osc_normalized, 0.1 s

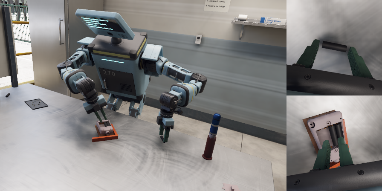R 519 126 73, -29 33 -90, -59 68 43, 17. L 460 457 25, 0 0 -100, 84 54 0, 59. Base. Camera 1428 613 603, -90 -27 -35, -32 94 10

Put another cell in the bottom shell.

[0.000, 0.000, 0.000, 0.000, 0.000, 0.000, 0.69, 0.002, 0.001, -0.002, 0.000, 0.000, 0.000, -0.06, 0.000, 0.000, 0.000]
